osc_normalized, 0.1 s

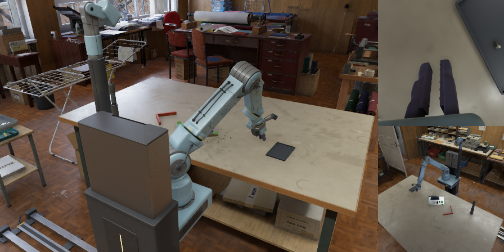R 639 -151 801, 41 -18 -89, -40 -92 0, 12. Base. Camera -696 -570 1543, 75 49 -44, 54 -84 -2

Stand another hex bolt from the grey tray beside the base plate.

[-0.023, -0.037, 0.004, -0.024, -0.056, 0.038, 0.66, 0.000, 0.000, 0.000]
